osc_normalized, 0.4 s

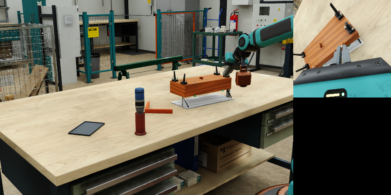R 616 -84 151, 65 -5 -76, -42 -86 -30, 6. Camera -586 1229 505, 80 -54 -26, -57 -82 -2

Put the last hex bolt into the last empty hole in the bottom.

[0.022, -0.011, -0.022, 0.000, 0.000, 0.000, 1.00]
